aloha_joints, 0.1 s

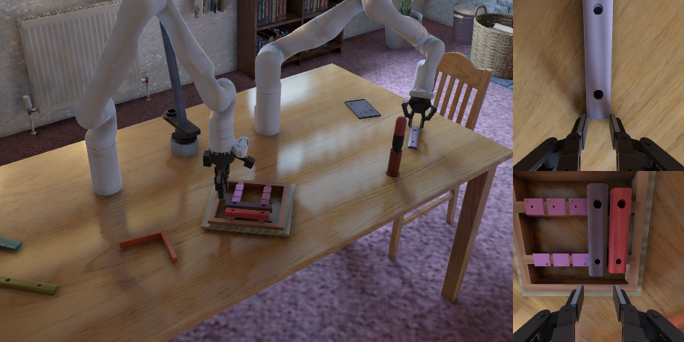R joints 31 30 -4 112 3 38 9, 393 -100 94, 0 1 -100, 72 -69 0, 42. L joints -42 55 27 79 -28 53 130, 381 806 26, 0 0 -100, -80 -59 0, 31. Camera 1621 -916 1126, -66 51 -55, 60 80 2
[-0.728, 0.960, 0.479, 1.371, -0.490, 0.932, 2.264, 0.36, 0.549, 0.525, -0.068, 1.956, 0.050, 0.659, 0.158, 0.49]

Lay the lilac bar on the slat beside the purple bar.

[-0.723, 0.929, 0.485, 1.366, -0.471, 0.964, 2.258, 0.25, 0.520, 0.504, -0.068, 1.970, 0.048, 0.667, 0.179, 0.49]
